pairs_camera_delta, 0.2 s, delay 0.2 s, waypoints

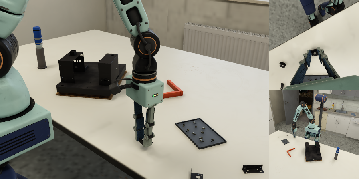R 26 136 828, 0 91 42, -57 -35 75, 26. Base. Camera 514, 0 -91 -42

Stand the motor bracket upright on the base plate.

position x=-15 y=-55 z=+27 rotation rx=-0.1 ry=-17.5 rz=-8.3 grip=-10 | base forward=+0 left=+0 turn_left=+0.0
